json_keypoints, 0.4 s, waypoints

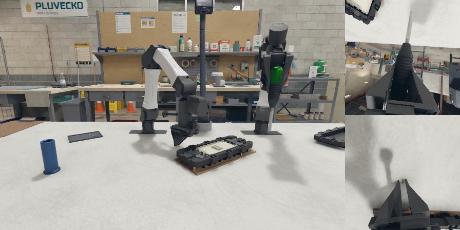R 251 -146 12, 0 0 -100, -77 64 0, 14. L 374 185 254, 77 -27 -58, 33 94 0, 35. Camera 1019 -143 312, -97 -3 -22, -3 100 0
{"right": {"points": [250.2, -145.6, 132.0, 263.7, -156.8, 12.1, 237.3, -134.7, 12.0]}, "left": {"points": [281.4, 217.8, 323.4, 382.8, 211.4, 253.9, 364.3, 159.4, 253.6]}}

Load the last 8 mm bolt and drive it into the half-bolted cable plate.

{"right": {"points": [250.9, -145.5, 132.0, 261.3, -154.9, 12.0, 239.7, -136.6, 12.1]}, "left": {"points": [281.5, 217.9, 323.7, 381.4, 206.5, 254.3, 366.0, 163.8, 254.1]}}
